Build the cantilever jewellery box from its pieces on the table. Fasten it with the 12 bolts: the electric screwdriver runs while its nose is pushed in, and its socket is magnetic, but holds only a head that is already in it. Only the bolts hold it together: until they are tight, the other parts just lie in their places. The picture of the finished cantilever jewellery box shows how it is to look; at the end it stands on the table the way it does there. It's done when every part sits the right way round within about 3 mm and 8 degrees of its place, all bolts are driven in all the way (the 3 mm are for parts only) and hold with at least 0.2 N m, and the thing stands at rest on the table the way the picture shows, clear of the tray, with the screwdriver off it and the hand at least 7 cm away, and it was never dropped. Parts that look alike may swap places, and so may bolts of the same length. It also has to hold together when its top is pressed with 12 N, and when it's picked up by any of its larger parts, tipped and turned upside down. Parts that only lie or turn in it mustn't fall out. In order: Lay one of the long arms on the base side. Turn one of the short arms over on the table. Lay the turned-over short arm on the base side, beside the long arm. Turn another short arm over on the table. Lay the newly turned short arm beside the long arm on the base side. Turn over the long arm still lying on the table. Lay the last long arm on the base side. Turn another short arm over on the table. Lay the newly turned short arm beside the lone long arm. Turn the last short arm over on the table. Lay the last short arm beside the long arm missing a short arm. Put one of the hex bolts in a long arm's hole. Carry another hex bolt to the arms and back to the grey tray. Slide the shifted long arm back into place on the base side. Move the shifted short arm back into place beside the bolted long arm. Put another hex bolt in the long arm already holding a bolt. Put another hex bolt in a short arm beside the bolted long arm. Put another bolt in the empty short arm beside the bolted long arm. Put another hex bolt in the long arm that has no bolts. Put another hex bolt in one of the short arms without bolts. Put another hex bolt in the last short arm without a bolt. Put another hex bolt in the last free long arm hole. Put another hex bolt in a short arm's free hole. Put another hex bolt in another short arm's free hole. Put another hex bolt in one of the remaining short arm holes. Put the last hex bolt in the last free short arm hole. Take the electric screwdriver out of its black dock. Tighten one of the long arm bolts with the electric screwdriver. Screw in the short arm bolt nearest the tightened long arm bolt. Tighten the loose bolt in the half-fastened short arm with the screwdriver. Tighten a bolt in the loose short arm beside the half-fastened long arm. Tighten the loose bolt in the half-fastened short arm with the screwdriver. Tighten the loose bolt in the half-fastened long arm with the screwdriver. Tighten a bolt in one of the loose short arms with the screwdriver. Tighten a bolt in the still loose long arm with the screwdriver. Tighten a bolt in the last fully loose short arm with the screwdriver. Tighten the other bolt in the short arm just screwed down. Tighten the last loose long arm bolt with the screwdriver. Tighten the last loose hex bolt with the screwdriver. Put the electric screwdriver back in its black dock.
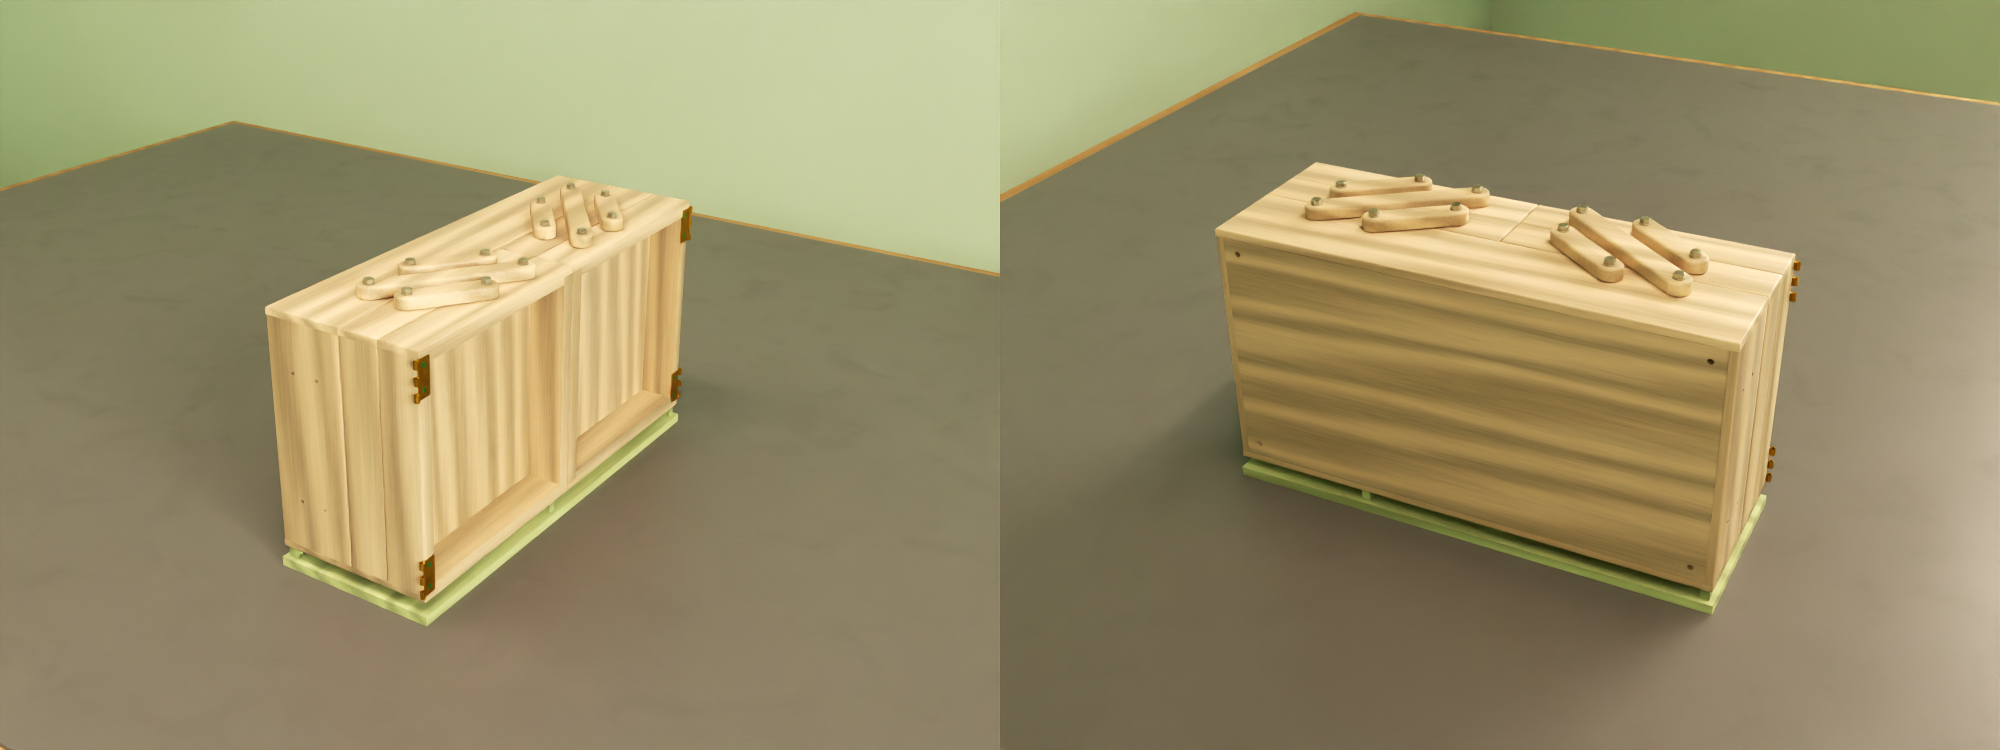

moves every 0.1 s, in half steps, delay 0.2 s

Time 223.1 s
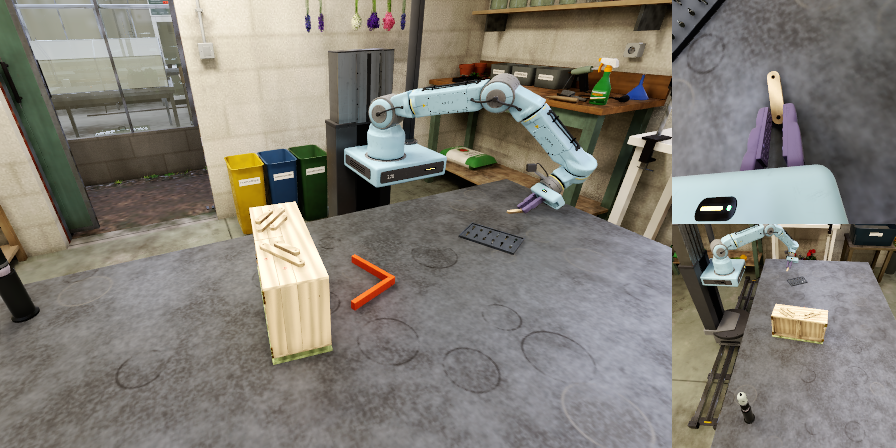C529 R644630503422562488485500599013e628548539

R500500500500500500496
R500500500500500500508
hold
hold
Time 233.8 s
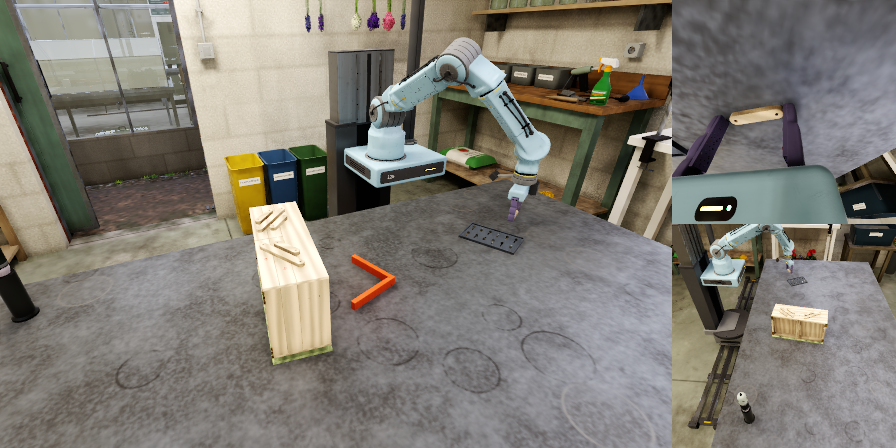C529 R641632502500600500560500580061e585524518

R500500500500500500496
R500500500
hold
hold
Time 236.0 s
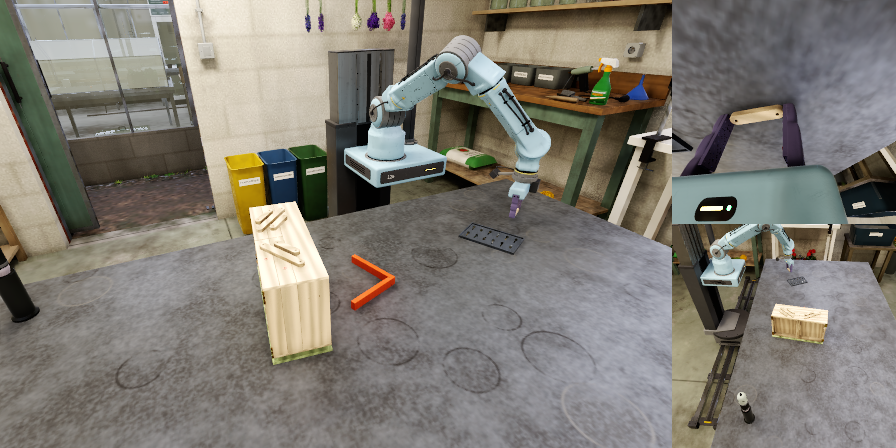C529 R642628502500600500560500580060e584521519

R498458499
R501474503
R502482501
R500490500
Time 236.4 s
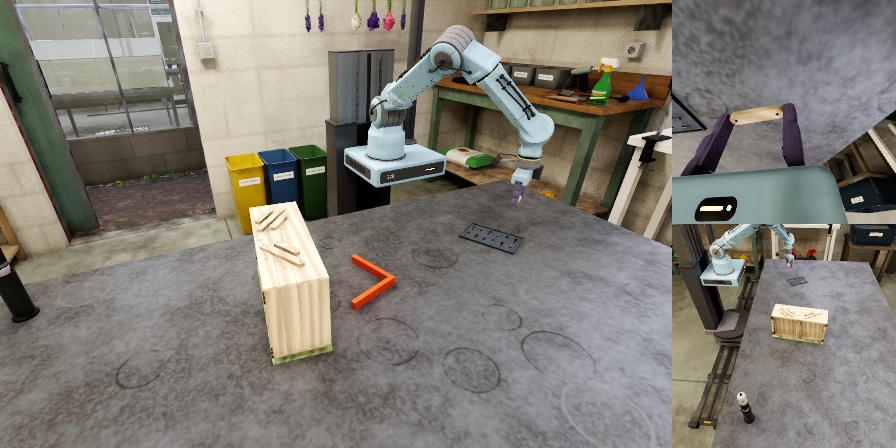C529 R641618502500600500560500580060e581515521

R498496499
hold
R500500500
hold
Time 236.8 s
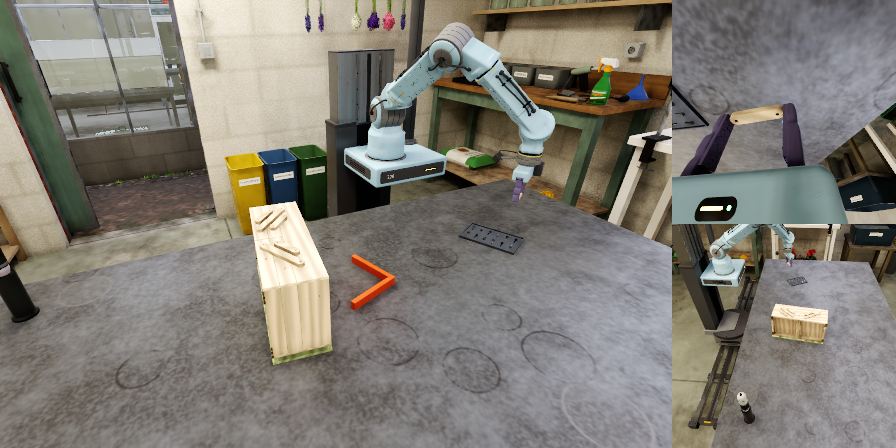C529 R641617502500600500560500580060e581515522

B500499500
B500494500
B500487500
B500479500
B500472500
B500465501
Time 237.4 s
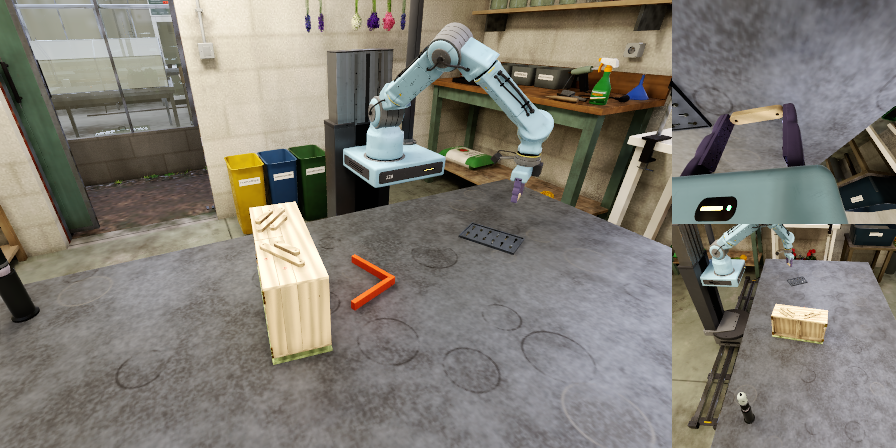C529 R638617500500600500560500580060e576515520

B500459501
B500453500
B500447500
B500442500
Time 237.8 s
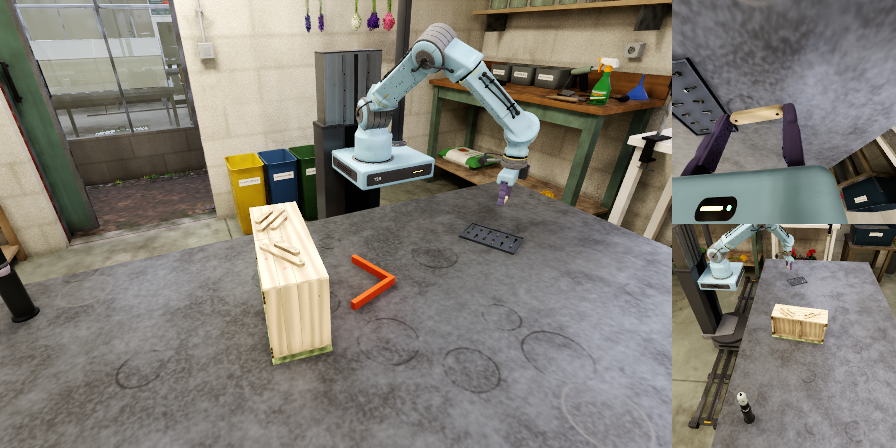C529 R624617494500600500560500580060e560515513

B500439501
B500435501
B500433501
B499431500
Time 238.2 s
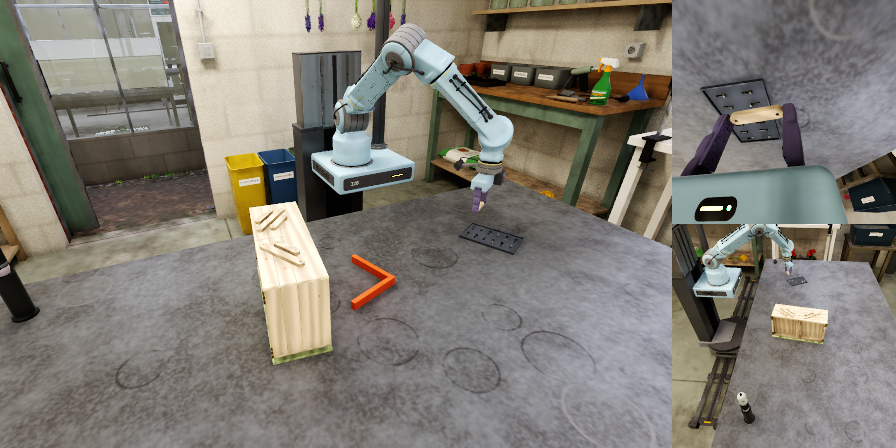C529 R597617483500600500560500580060e536515503

B499430500
B500430501
B500432501
B500433501
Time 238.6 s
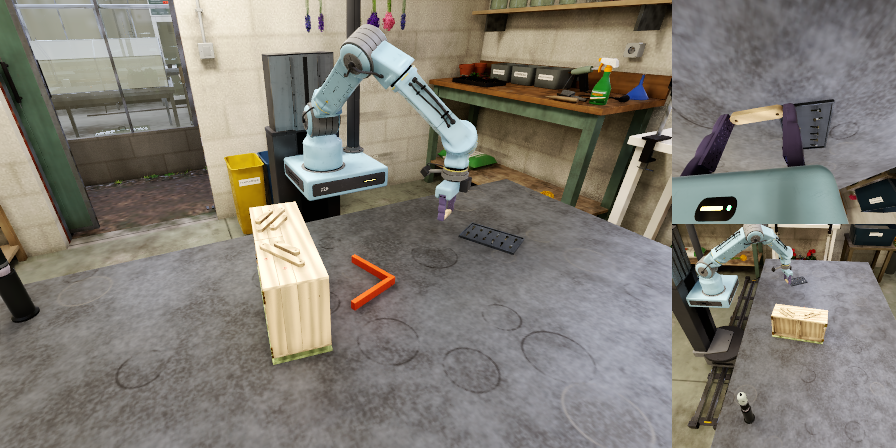C529 R569617471500600500560500580060e508515491

B500436500
B499439500
B499444501
B500448501
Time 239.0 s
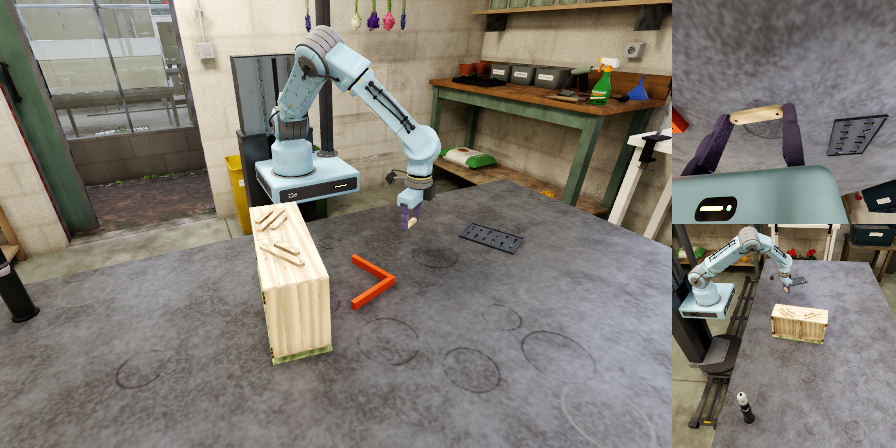C529 R543617460500600500559500580060e483515480

B500454500
B500460500
B500467501
B499474501
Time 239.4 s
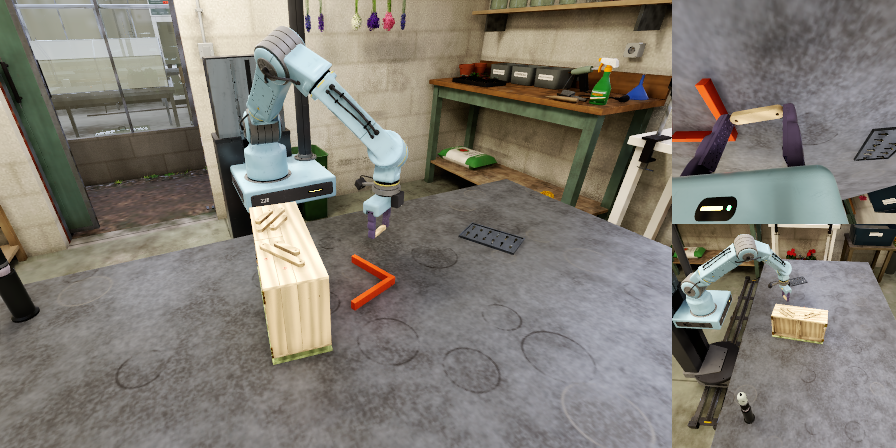C529 R525617452500600500559500581060e464515472

B499481500
B500488500
hold
hold
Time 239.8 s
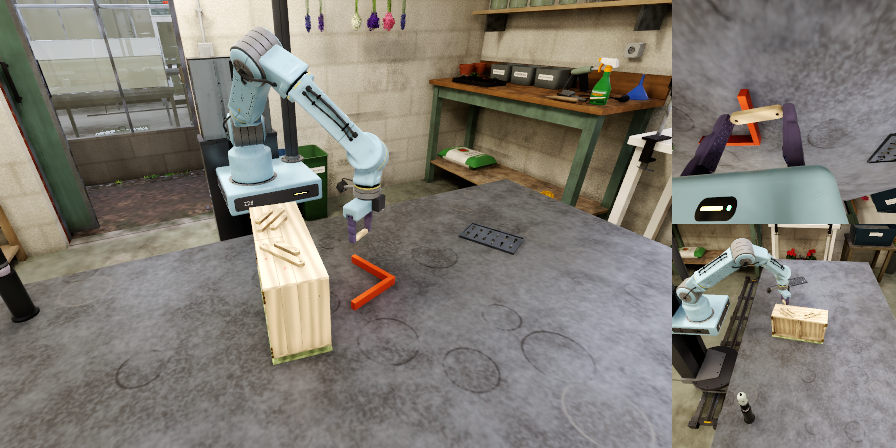C529 R517617449500600500559500581060e456515469

hold
hold
hold
hold
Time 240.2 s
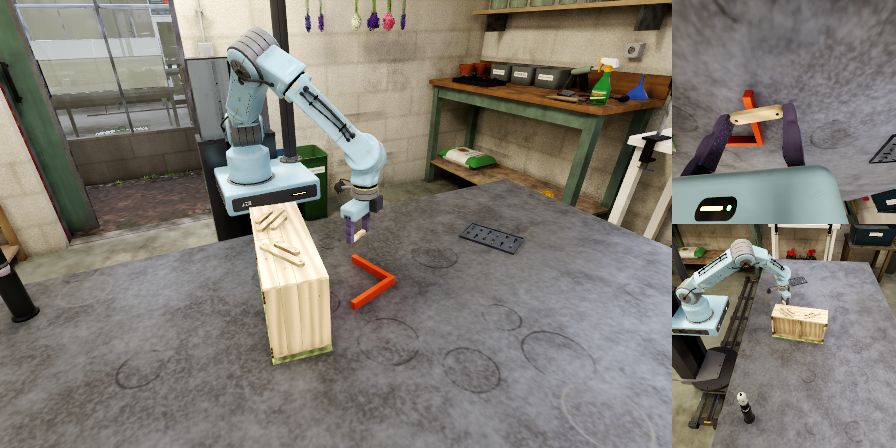C529 R516617449500600500559500581060e456515469

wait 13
R499496497500498500500
R493486492500494500500
R487470482500488500500
R478450468500482500500
R471434460500476500500
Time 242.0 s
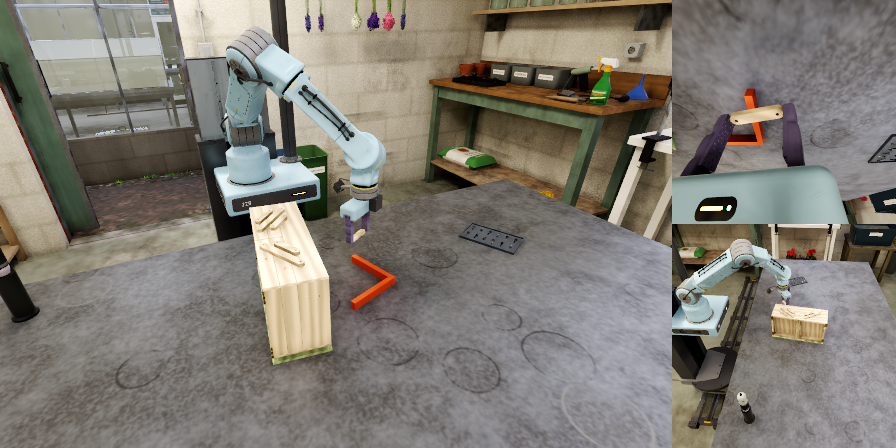C529 R515615448500600500557500582060e453513469

R465424455500472500500
R465422450500468500500
R461424449500466500500
R459426445500464500500
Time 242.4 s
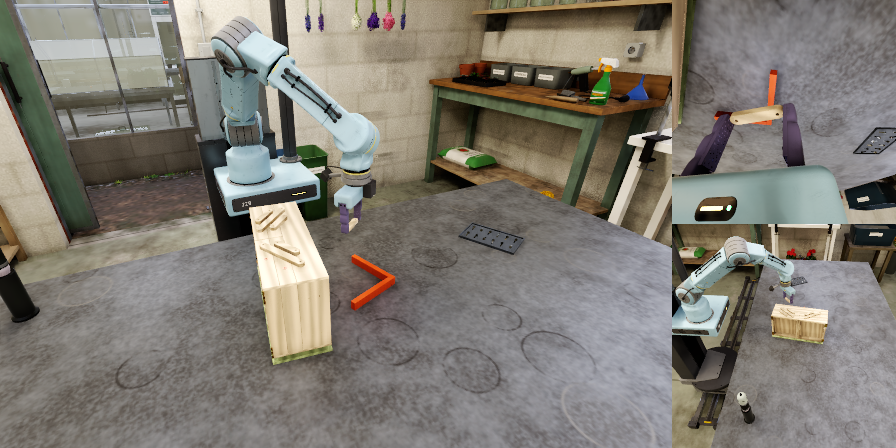C529 R508598438500600500537500593060e444508470

R457434444500464500500e462496496
R455446439502462501500
R452456432500458500500
R454470436500458500500
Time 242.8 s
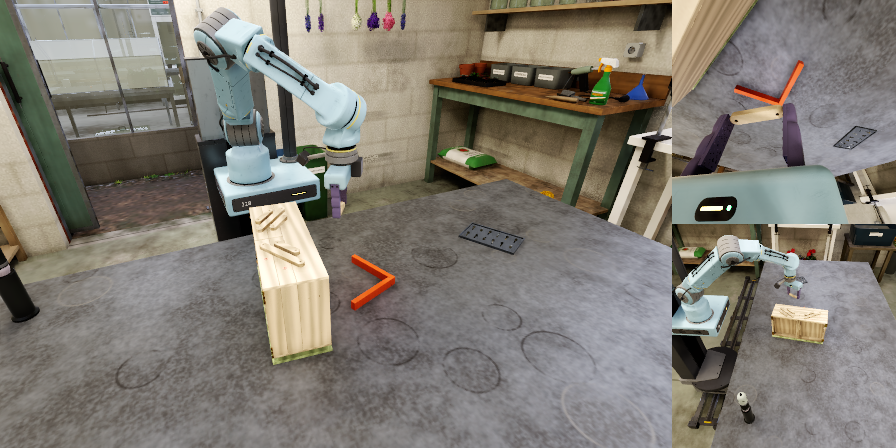C529 R500585427500600500514500599060e436506470

R459486445500464500500
R462496447500466500500
R459500441500462500500
R451502430499456502500
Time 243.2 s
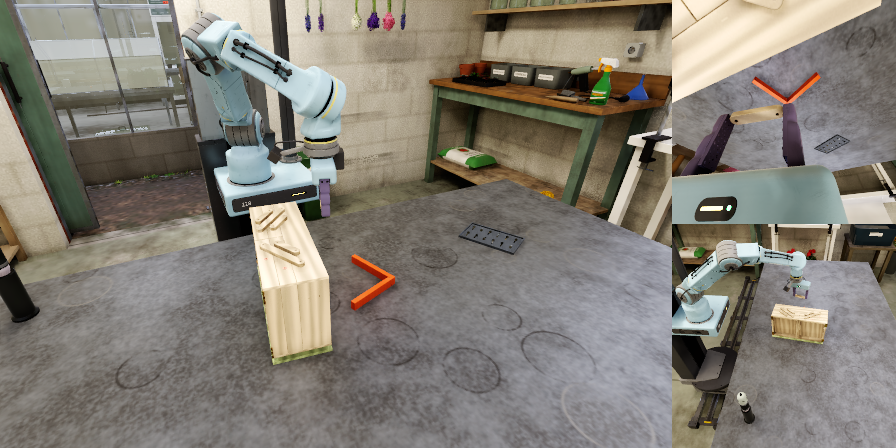C529 R490579414501600500485500599060e432509467

R445502427500452500500
R442502425500450500500
R441504422500448500500
R445506427498450499500
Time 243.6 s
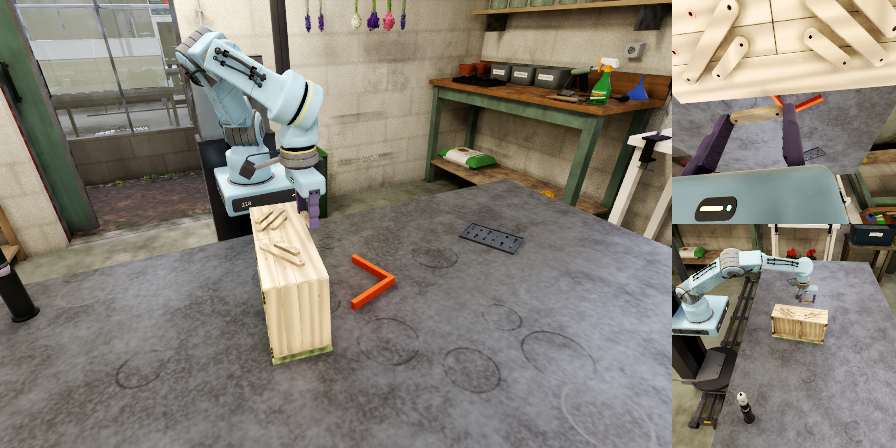C529 R480579399500600501453500588060e429517461

R453506438498458499500
R462508451500468500500
R478514468499480502500
R489518483499488502500
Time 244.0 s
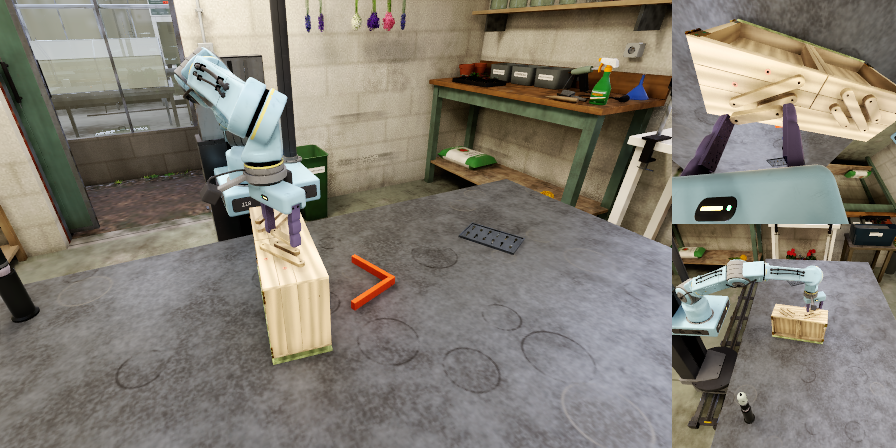C529 R468580384501600500427501568060e430527456

R496516494
R501512498
hold
hold
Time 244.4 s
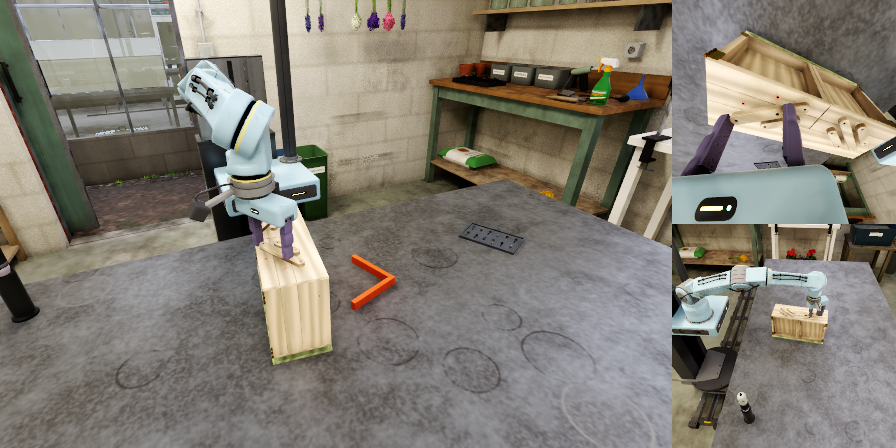C529 R466584381500600500422500562060e431530454

hold
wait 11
R500502500
R500510500
R500520500e487508495
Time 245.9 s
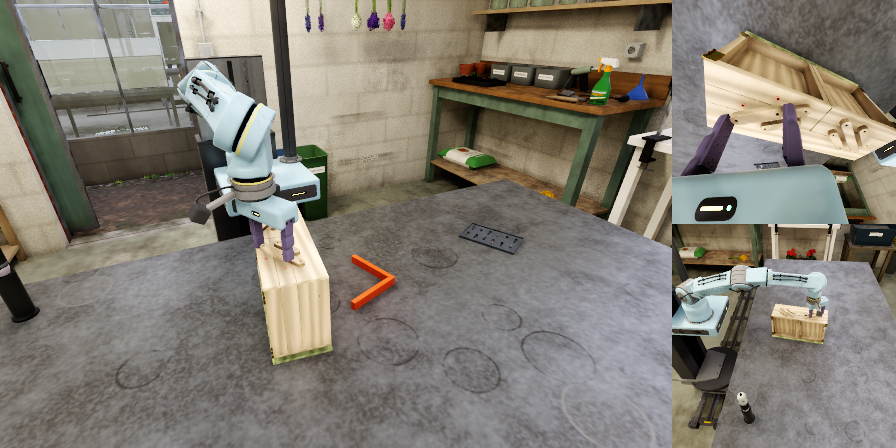C529 R466585381500600500422500562060e431530454

R499522502
R497518501
R498512499
R501508498
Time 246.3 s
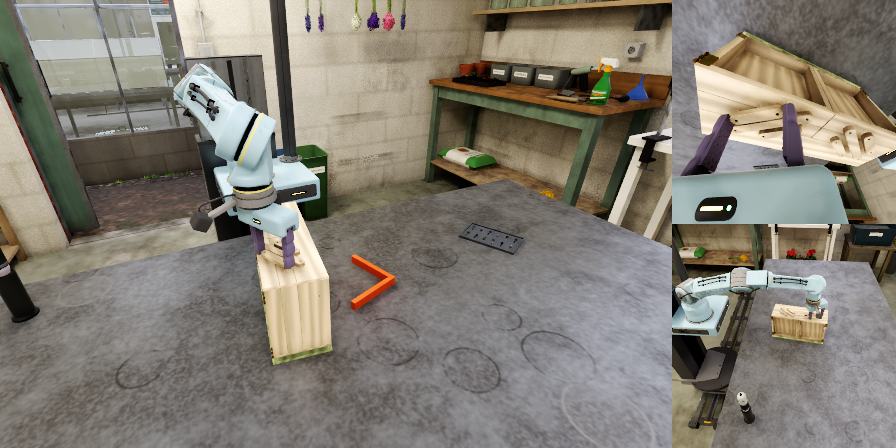C529 R466588381500600500422500562060e429532453

hold
R500500500500500500497
hold
hold
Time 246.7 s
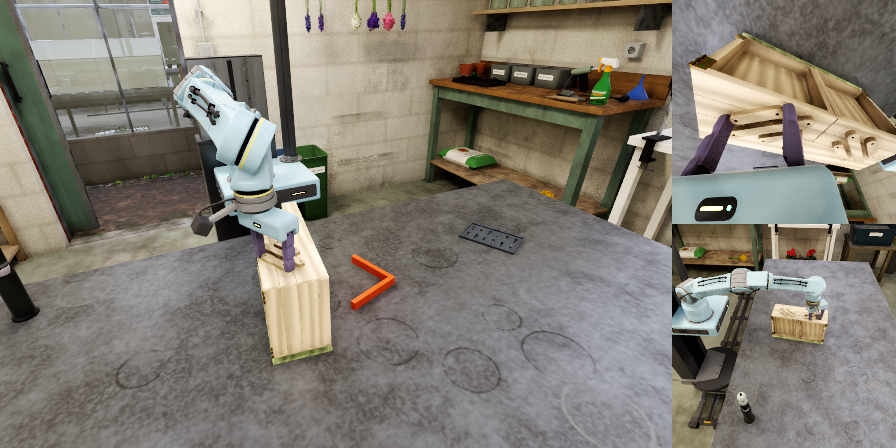C529 R466589381500600500422500562060e429532453

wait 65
R500500500500500500505
hold
hold
hold
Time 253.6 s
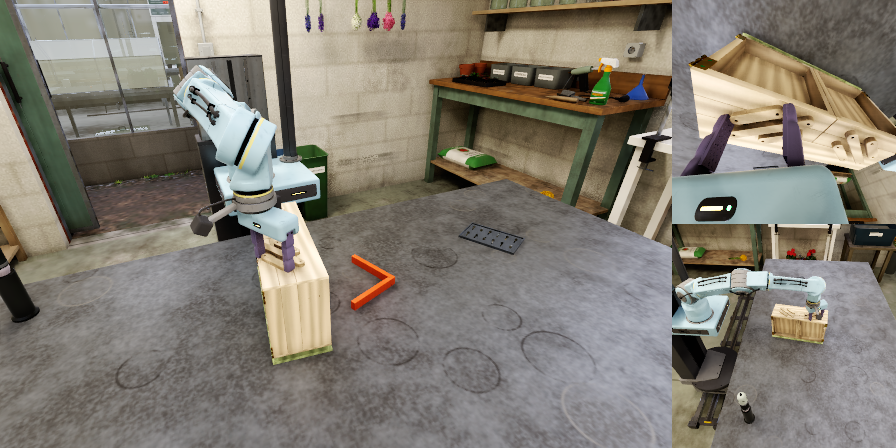C529 R466589381500600500422500562065e429532453

R500498500
R499486502
R497474501
R499468502
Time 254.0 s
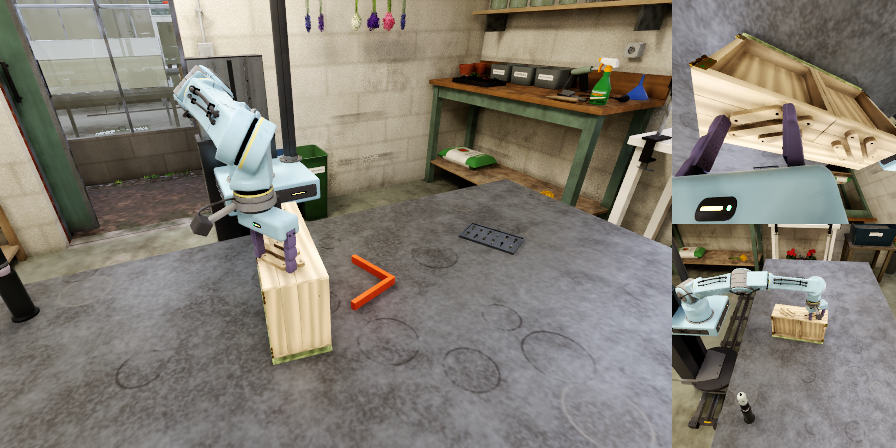C529 R466588381500600500422500562065e429531453

R500472500
R500478500
R500488500
R500494500
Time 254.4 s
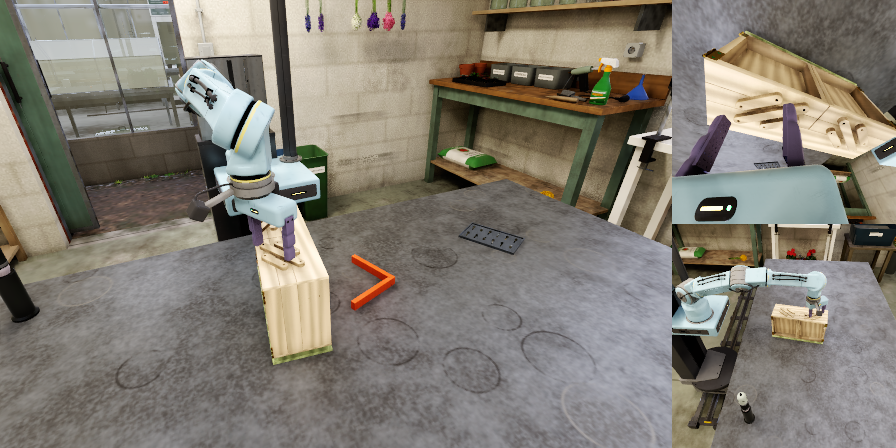C529 R466582381500600500422500562065e430529454

hold
hold
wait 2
R500492500
R500476500e499478502
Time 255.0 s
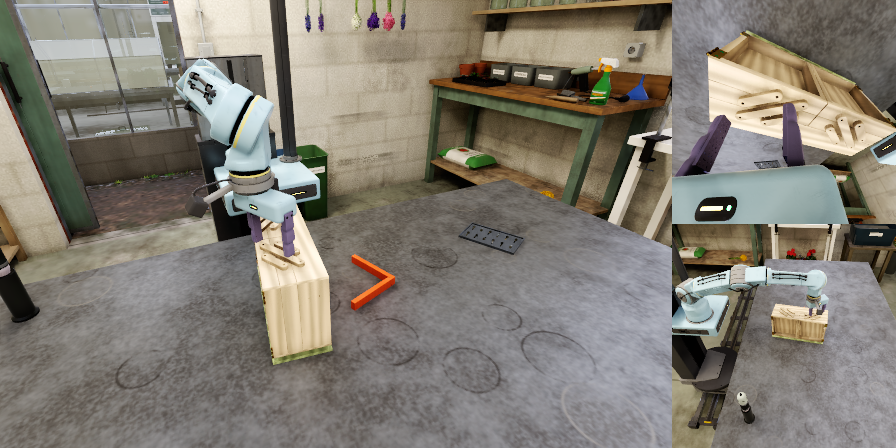C529 R466582381500600500422500562065e430529454

R502458501e497456501
R500450500e498446499
R500452500e498448499
R500456500e498452499
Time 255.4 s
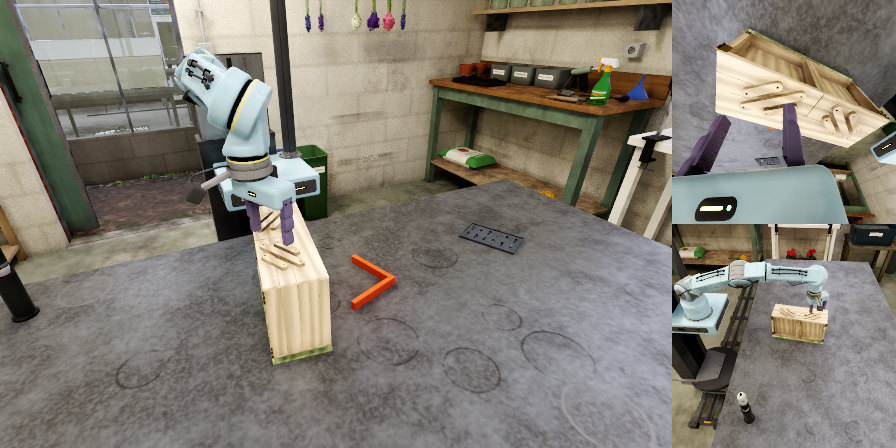C529 R466574381500600500422500562065e430522455

R500466500e496462498
hold
hold
R500500500
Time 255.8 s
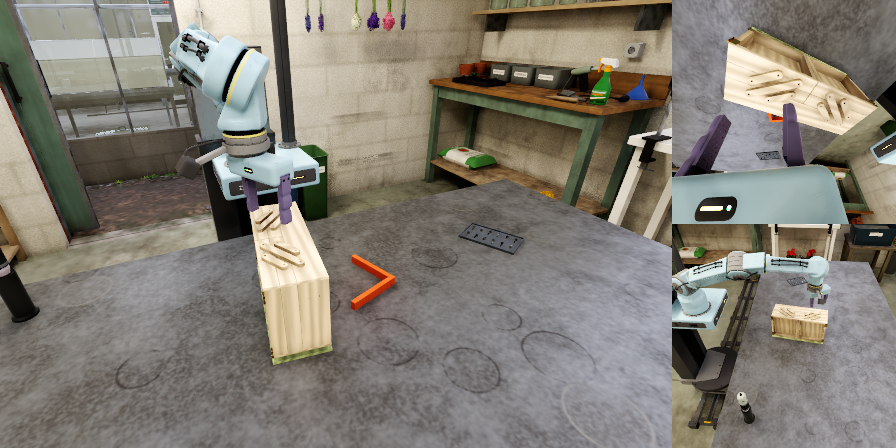C529 R466567381500600500422500562065e430514454

hold
hold
hold
B500504500
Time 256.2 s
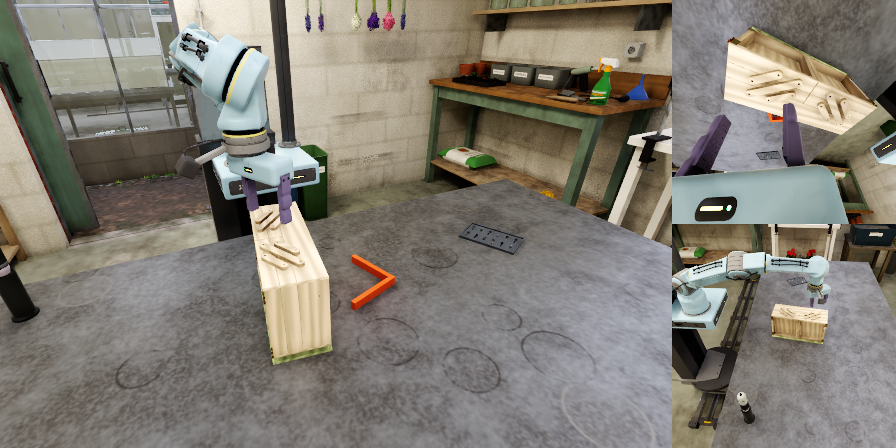C529 R466567381500600500422500562065e430514454

B501513500
B501525500
B500537500
B500548500
B500555501
